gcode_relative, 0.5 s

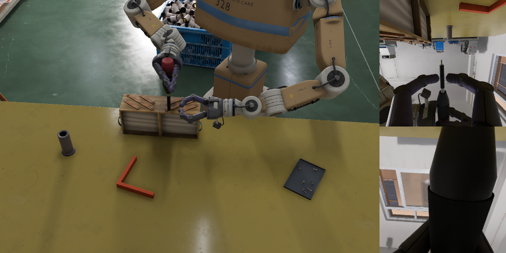R 617 36 1111, 88 47 0, -47 88 0, 0, tips 0 24 142, 0 31 158. L 535 37 962, 48 -87 -10, 88 48 -1, 12, tips 0 14 130, 0 -14 131. Base. Camera 1282 576 1781, -60 -39 -70, -56 83 1

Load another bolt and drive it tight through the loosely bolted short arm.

T1 G91 G1 X-25.4 Y-74.2 Z-14.0 A-0.2 B0.1 C0.5 S0.0
T1 M100 (thumb) 0.0 0.1 -1.0
T2 G91 G1 X-46.1 Y-72.9 Z27.6 A10.8 B6.1 C6.0 S11.9
